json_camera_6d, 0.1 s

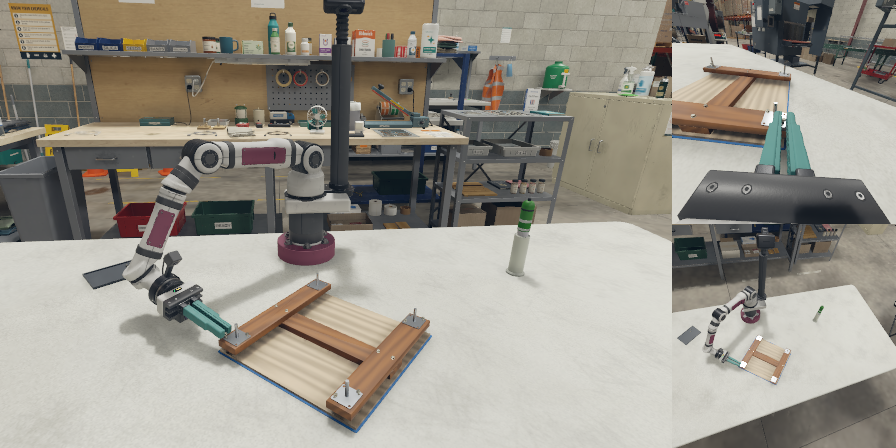R -216 200 762, 82 39 -41, -53 30 -79, 6. Camera 1278, 2 -93 -36
{"arm": {"position": [-0.216, 0.200, 0.762], "rotation": [0.191, -0.869, -0.456, -0.534, 0.298, -0.792], "gripper": 0.006}}

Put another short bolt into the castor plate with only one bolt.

{"arm": {"position": [-0.216, 0.203, 0.764], "rotation": [0.191, -0.869, -0.457, -0.535, 0.298, -0.790], "gripper": 0.000}}
